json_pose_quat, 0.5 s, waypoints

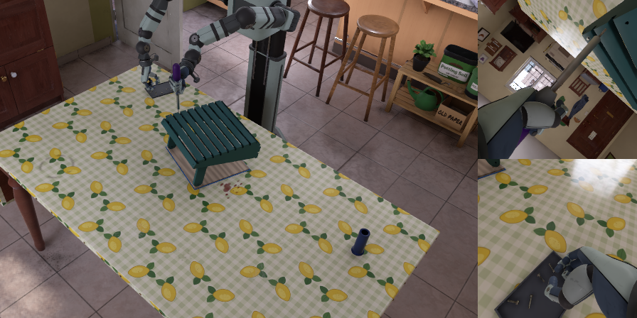R 524 -213 38, -46 47 -76, 84 -5 -54, 3, tips 14 28 91, 15 51 92, 6 36 62, -8 34 55. L 741 193 321, 50 86 -12, -85 51 11, 0, tips 29 -52 87, 16 -30 59, 4 -29 58, -8 -26 55. Base. Camera 1823 1338 1449, -58 -44 -69, -65 75 7
{"right": {"position": [0.524, -0.213, 0.038], "rotation": [0.348, -0.725, -0.593, 0.032], "gripper": 0.003, "thumb": [0.014, 0.028, 0.091], "index": [0.015, 0.051, 0.092], "middle": [0.006, 0.036, 0.062], "ring": [-0.008, 0.034, 0.055]}, "left": {"position": [0.741, 0.193, 0.321], "rotation": [0.555, -0.336, 0.670, 0.361], "gripper": 0.000, "thumb": [0.029, -0.052, 0.087], "index": [0.016, -0.030, 0.059], "middle": [0.004, -0.029, 0.058], "ring": [-0.008, -0.026, 0.055]}, "base": [0.000, 0.000, 0.000]}

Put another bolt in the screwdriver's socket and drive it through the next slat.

{"left": {"position": [0.749, 0.194, 0.321], "rotation": [0.554, -0.337, 0.671, 0.359], "thumb": [0.029, -0.054, 0.086], "index": [0.018, -0.039, 0.048], "middle": [0.005, -0.038, 0.048], "ring": [-0.008, -0.035, 0.044]}}
